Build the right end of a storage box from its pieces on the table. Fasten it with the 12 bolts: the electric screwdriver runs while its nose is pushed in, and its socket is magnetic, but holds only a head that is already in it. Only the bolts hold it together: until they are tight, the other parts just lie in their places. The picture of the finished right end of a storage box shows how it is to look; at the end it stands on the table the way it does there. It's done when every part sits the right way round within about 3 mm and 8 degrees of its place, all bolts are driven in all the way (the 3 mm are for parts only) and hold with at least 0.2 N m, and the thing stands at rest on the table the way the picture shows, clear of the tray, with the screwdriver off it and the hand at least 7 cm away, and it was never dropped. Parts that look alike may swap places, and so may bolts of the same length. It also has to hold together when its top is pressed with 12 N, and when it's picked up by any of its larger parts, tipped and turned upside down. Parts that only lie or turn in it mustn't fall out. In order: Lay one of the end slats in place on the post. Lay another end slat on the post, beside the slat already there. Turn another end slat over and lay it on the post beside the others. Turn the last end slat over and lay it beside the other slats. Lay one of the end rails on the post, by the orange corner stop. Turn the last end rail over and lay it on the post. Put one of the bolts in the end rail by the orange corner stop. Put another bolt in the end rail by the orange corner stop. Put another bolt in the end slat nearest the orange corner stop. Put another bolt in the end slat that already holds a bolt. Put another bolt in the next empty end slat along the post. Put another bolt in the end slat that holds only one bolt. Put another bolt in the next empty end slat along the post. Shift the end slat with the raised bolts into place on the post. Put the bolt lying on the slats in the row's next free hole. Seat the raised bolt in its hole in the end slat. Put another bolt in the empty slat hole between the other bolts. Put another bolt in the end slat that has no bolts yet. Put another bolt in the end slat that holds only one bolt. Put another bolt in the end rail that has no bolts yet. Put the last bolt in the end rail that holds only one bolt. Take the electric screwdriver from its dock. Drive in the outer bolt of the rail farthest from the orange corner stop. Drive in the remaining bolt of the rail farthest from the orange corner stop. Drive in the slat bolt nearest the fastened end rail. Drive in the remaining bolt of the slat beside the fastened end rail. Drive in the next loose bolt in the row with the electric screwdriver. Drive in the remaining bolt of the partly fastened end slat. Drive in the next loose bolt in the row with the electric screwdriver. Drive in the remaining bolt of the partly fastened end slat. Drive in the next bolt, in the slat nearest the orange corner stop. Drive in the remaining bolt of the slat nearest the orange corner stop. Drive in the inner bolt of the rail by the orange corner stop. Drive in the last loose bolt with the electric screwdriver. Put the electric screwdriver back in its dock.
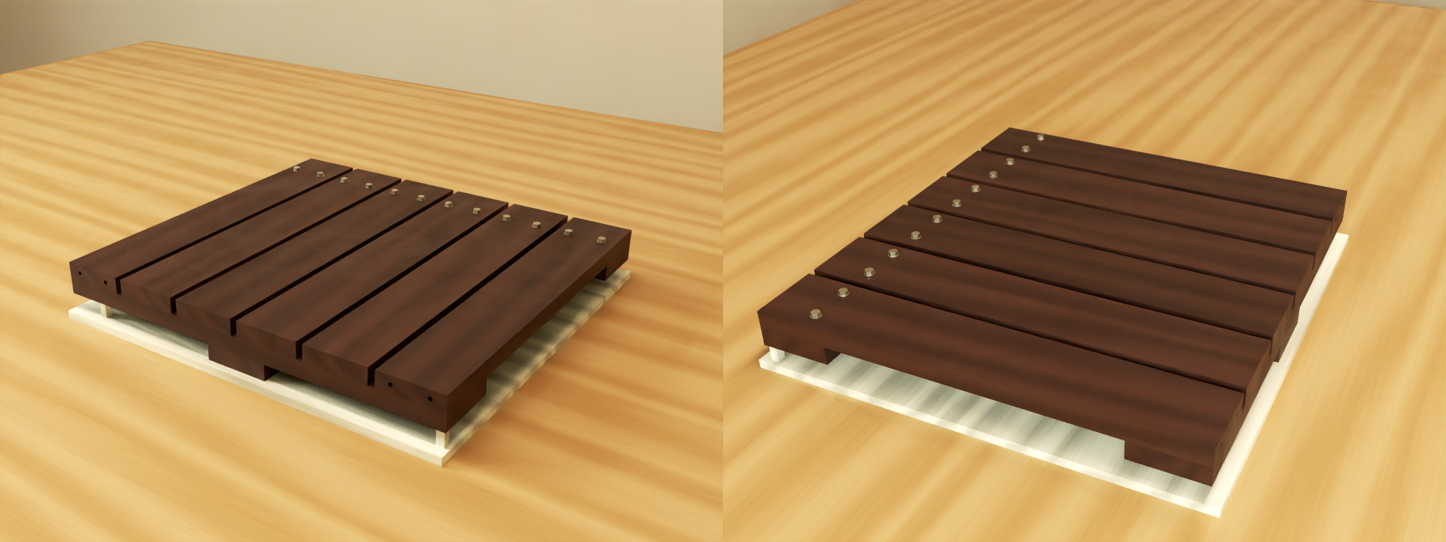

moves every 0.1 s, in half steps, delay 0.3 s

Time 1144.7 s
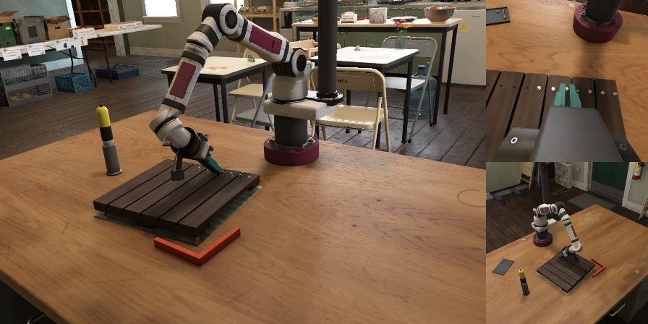C523 R476615517534572561587500451006

hold
hold
hold
hold
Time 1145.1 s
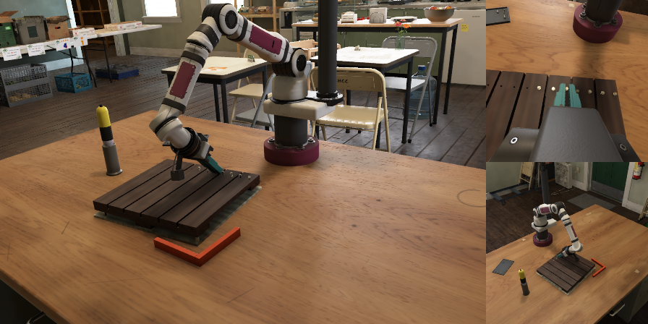C523 R476615517534572561587500451006

hold
hold
hold
hold
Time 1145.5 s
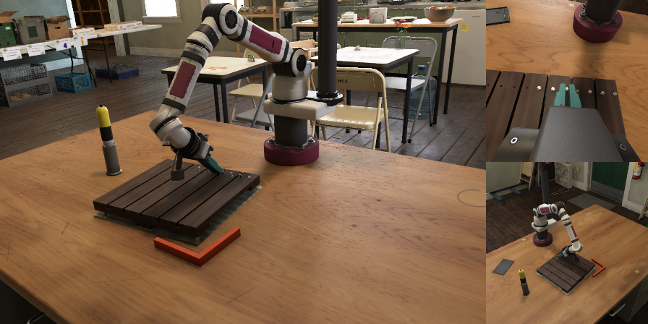C523 R476615517534572561587500451006

hold
hold
hold
hold
